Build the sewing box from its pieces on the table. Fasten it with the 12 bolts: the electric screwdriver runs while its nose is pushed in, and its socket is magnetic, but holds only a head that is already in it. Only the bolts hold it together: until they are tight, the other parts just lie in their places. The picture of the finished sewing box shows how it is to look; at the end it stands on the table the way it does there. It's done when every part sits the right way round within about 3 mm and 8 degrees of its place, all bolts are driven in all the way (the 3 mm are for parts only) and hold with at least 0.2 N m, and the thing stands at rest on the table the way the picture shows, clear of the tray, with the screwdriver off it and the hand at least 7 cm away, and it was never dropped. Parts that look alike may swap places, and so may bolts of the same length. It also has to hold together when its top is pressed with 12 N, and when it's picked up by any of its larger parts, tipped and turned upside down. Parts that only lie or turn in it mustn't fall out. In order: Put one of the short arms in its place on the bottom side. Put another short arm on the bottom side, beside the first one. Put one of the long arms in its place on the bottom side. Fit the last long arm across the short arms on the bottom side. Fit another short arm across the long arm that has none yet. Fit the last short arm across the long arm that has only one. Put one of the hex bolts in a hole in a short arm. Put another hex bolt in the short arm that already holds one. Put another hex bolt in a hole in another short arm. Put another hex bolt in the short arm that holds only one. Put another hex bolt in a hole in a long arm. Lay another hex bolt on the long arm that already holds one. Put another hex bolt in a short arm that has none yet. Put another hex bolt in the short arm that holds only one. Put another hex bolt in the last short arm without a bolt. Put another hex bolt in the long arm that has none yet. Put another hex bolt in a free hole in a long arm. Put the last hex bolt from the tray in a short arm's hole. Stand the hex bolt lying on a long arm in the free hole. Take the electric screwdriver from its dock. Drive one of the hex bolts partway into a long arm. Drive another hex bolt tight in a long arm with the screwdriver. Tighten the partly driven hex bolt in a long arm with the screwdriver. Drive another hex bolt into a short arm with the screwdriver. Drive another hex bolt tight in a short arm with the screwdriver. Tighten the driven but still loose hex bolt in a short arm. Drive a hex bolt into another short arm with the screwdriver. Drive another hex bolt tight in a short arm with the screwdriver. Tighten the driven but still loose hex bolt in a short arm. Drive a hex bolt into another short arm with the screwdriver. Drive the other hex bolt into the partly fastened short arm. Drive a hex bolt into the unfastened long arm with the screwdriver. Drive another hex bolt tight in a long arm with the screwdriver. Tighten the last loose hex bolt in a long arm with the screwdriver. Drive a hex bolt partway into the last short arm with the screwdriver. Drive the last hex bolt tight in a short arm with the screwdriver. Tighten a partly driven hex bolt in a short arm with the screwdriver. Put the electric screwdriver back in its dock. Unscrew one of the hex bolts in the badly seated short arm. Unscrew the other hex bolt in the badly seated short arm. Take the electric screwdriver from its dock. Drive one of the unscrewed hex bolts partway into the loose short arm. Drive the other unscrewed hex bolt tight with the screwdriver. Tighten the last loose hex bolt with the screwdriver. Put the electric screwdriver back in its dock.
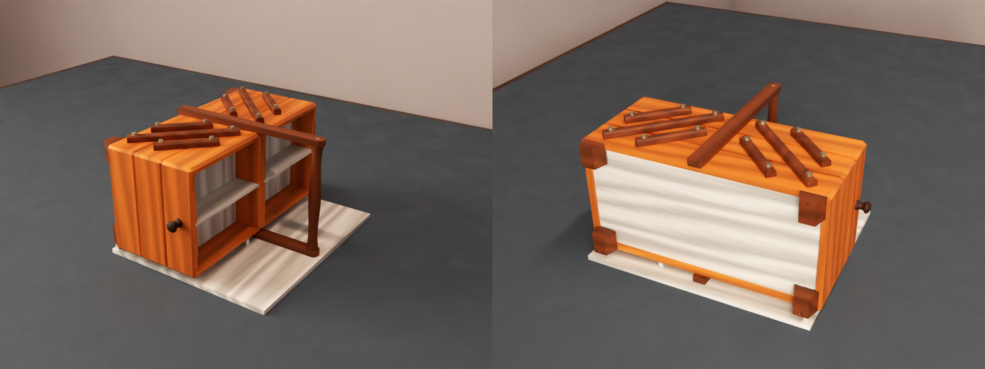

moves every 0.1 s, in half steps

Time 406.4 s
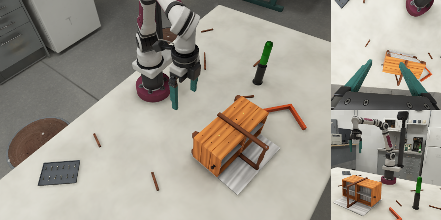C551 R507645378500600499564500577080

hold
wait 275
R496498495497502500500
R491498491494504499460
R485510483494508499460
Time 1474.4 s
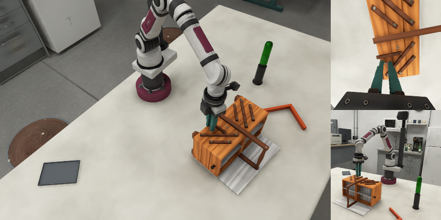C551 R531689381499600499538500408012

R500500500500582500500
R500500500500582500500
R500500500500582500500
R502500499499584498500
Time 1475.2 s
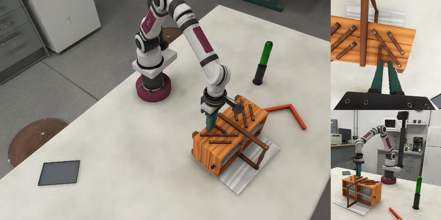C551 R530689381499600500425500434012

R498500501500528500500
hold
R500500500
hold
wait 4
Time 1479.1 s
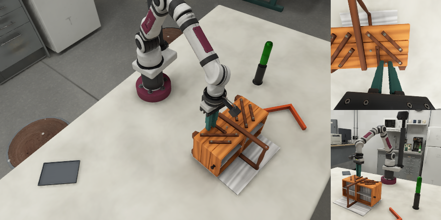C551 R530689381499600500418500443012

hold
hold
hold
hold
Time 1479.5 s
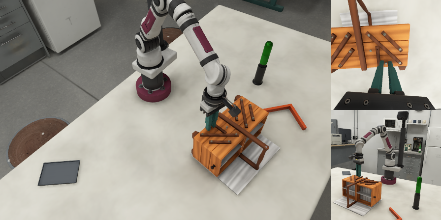C551 R530689381499600500418500443012

R500500500500500500494
hold
hold
R500500500500500500497
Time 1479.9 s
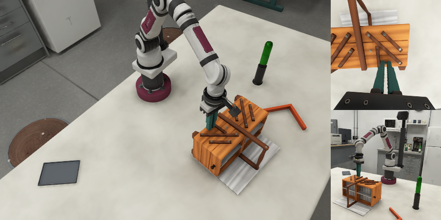C551 R530689381499600500418500443006

hold
hold
hold
hold
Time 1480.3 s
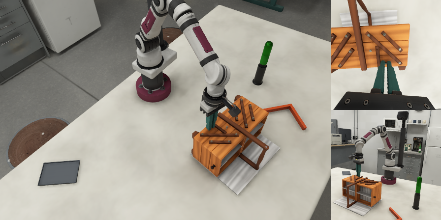C551 R530689381499600500418500443006

hold
hold
hold
hold
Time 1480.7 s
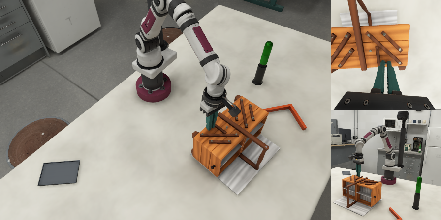C551 R530689381499600500418500443006

R500500500500494500500
R500500500500464500500
R500500500500432500500
R500500500500418500500
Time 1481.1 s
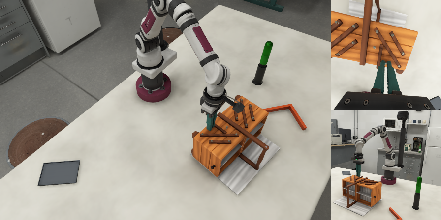C551 R530689381499600500441500419006

R500500500500416500500
R502500499500416500500
R502500499498418501500
R502500499498416501500
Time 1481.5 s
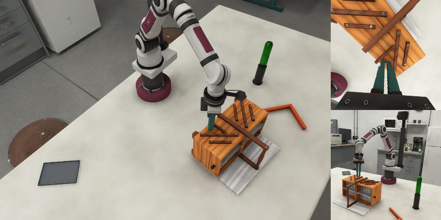C551 R531689381499600499491499400006

R500500500500416500500
R500500500500418500500
R500500500500418500500
R500500500500416500500
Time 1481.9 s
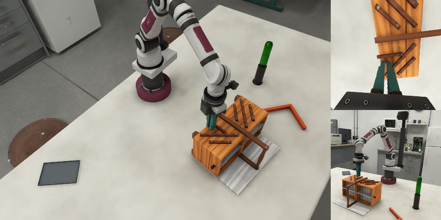C551 R531689382499600499551499414006

R500502500500416500500
R500500500500418500500
R500500500500418500500
R500500500500416500500
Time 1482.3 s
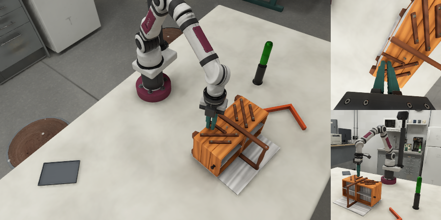C551 R531689382500600498594499467006

R502500499500416500500
R502500499500418500500
R502500499500418500500
R502500499498418501500
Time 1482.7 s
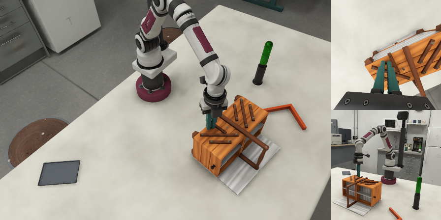C551 R530689382500600499598500520006

R502500499497416500500
R500500500499416498500
R500500500500416500500
R502500499500418500500
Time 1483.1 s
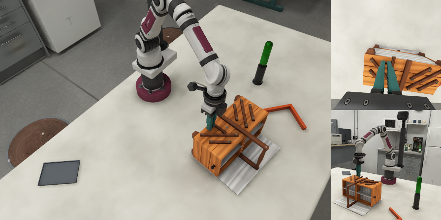C551 R530689382501600499562500579006

R502500499500418500500
R502500499499416498500
R502500499499416498500
R502500499498418501500
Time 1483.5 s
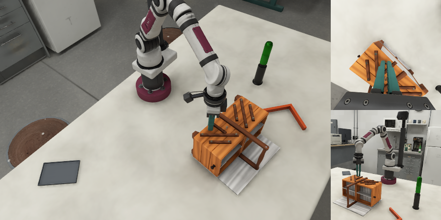C551 R530689382501600500505500600006

R502500499498416501500
R502498499499416498500
R502498499499416498500
R502500499499416498500
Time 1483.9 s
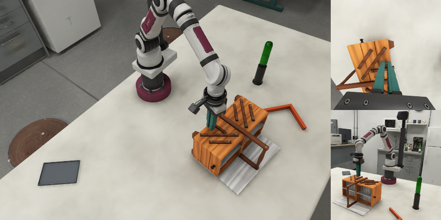C551 R530689382501600500452500588006

R502500499499418498500
R502500499500418500500
R502500499500416500500
R502500499499416498500
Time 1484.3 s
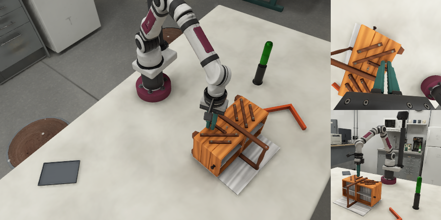C551 R530689381500600501407499537006

R502500499499424498500
R502502499499454498500
hold
hold
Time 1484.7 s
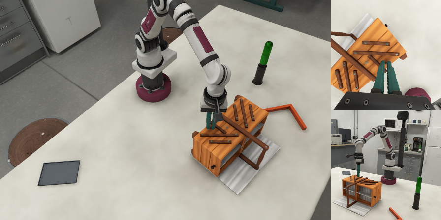C551 R530689381500600501400500509006

hold
R502502499500502500506
hold
hold
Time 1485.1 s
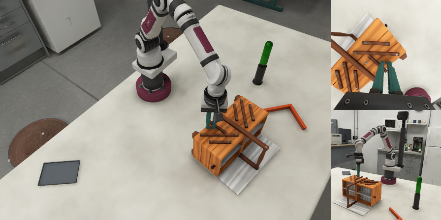C551 R530689381499600501400499510012

hold
hold
hold
hold
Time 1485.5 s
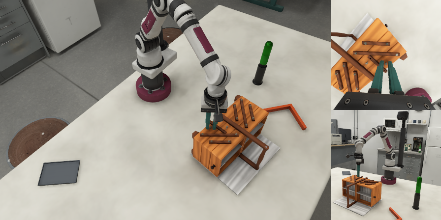C551 R530689381500600501400500510012

hold
hold
hold
R500500500500508500500
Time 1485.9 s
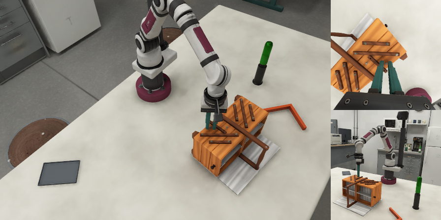C551 R530689381500600501401500511012

R500498500500538500500
R500498500500566500500
R500500500500580500500
R500500500500584500500
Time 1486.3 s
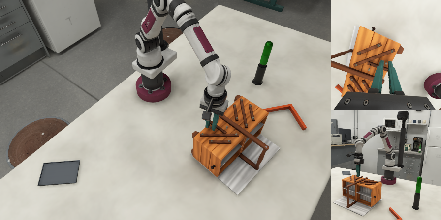C551 R530689381500600500417500556012

R500500500500584500500
R500500500500582500500
R500500500500582500500
R498500501500584500500
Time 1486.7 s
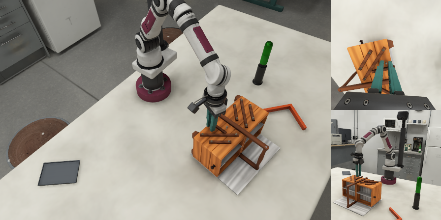C551 R530689382501600500465501594012

R500500503500584500500
R501500502502582499500
R500500500502582499500
R500500500500584500500
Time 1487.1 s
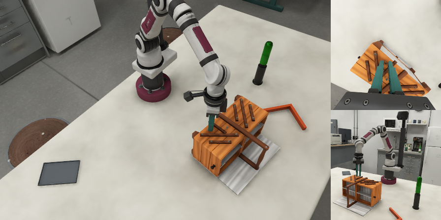C551 R530689382501600499526500597012

R500500500500584500500
R502500499500582500500
R499500498500582500500
R499500498500582500500
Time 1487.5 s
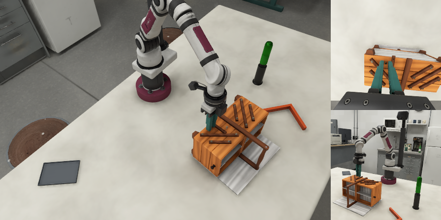C551 R530689382501600498577501564012

R500500500502584499500
R500500500502582499500
R500500500500584500500
R500500500500582500500
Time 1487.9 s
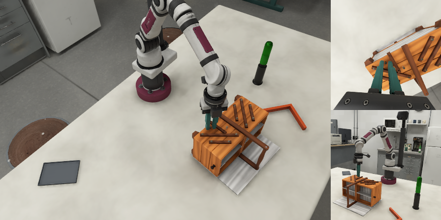C551 R531689382500600498600500507012

R500500500500582500500
R500500500500584500500
R500500500500582500500
R500500500500582500500
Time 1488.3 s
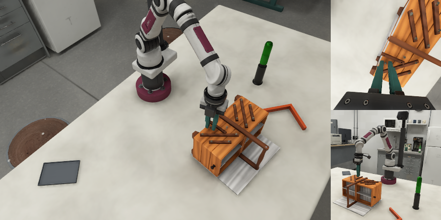C551 R531689382499600498585500448012

R500500500500584500500
R500500500500584500500
R500500500499584498500
R500500500499582498500
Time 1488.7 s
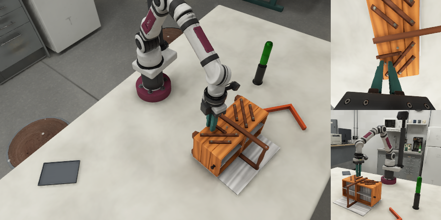C551 R531689381499600498539499408012

R500498500502582499500
R500498500502582499500
R500500500500584500500
R502500499500584500500
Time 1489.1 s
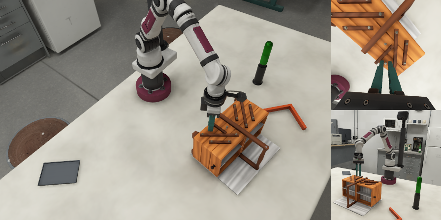C551 R531689381499600500478500402012

R502500499500584500500
R500502500500582500500
R500500500500582500500
R500500500500574500500
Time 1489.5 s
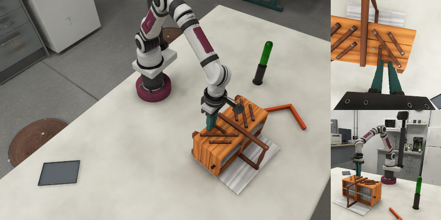C551 R531689381499600501426500433012

R500500500500544500500
R500500500500516500500
hold
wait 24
R498500501
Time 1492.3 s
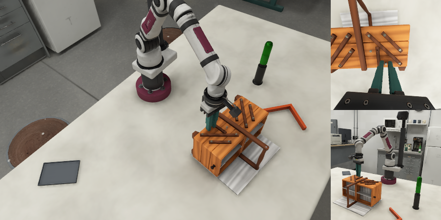C551 R531689381499600501418500443012

hold
R498502501
R498502501
hold
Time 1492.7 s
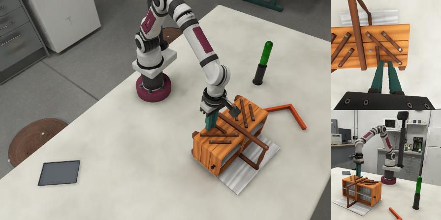C551 R530689381499600501418500443012

R498500501
hold
hold
hold
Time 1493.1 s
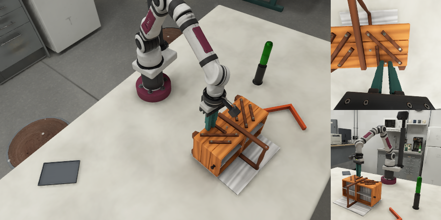C551 R530689381499600501418500443012

hold
hold
hold
hold
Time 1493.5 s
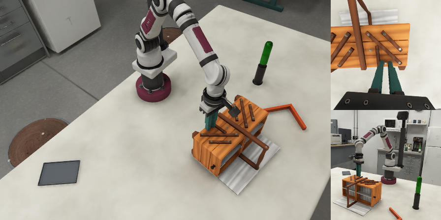C551 R530689381499600501418500443012

hold
hold
hold
hold
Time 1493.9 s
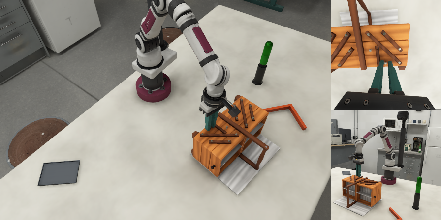C551 R530689381499600501418500443012

hold
hold
R503500500
hold
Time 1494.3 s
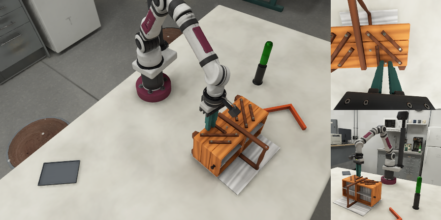C551 R530689381499600501418500443012

R500500500
hold
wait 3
R500500500500500500494
hold
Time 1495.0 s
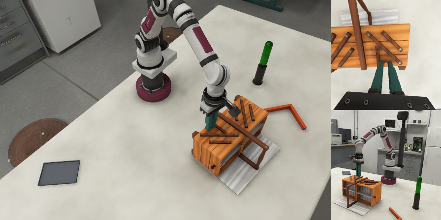C551 R530689381499600501418500443012

hold
R500500500500500500497
hold
hold
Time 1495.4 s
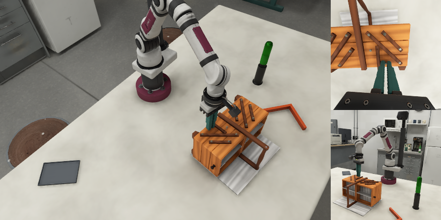C551 R530689381499600501418500443006

R500500500500500500504
hold
hold
hold
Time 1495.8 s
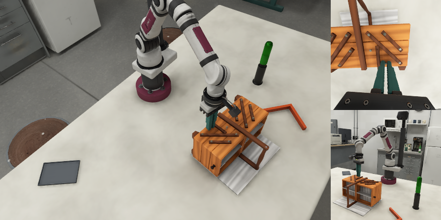C551 R530689381499600501418500443006

hold
hold
hold
hold
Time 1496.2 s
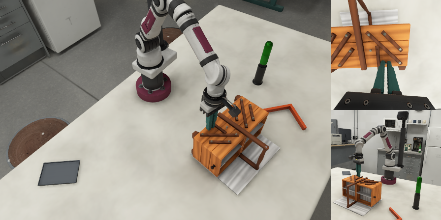C551 R530689381499600501418500443006

hold
hold
hold
R500500500500488500500
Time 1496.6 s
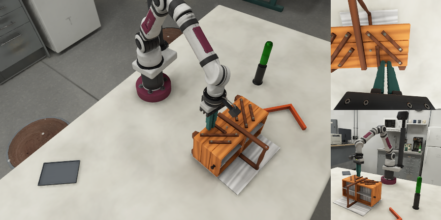C551 R530689381499600501418500443006

R500500500500456500500
R500500500498430501500
R498500501500418500500
R498500501500416500500
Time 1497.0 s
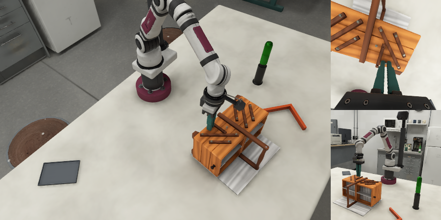C551 R530689381499600500451499413006

R498500501500418500500
R500500500500418500500
R500500500501418502500
R501500502501418502500
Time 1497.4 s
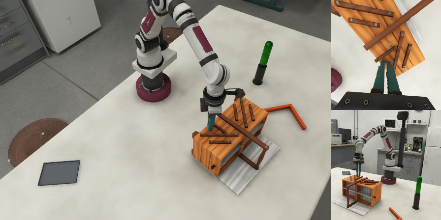C551 R531689381499600499511499401006

R501500502500418500500
R501500502500416500500
R501500502502416499500
R500500500502418499500
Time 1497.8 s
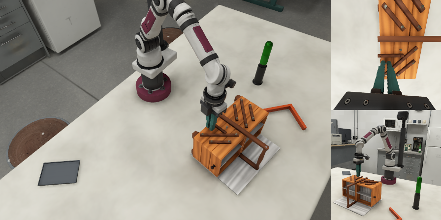C551 R531689382499600498566499425006

R501500502500418500500
R501500502500418500500
R501500502501416502500
R501500502501416502500
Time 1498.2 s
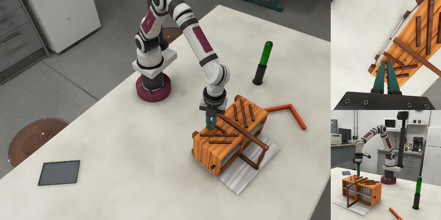C551 R531689382500600498597499477006

R501500502500416500500
R500500500502418499500
R500500500500418500500
R498500501500418500500
